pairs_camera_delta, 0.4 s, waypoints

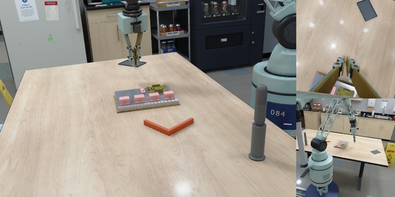R -67 -185 1597, 2 83 55, 92 -24 33, 6. Base. Camera 550, -6 -92 -38

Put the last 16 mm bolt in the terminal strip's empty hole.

position x=+20 y=+64 z=-112 rotation rx=-19.1 ry=-5.2 rz=-13.2 grip=-5 | base forward=+0 left=+0 turn_left=+0.0
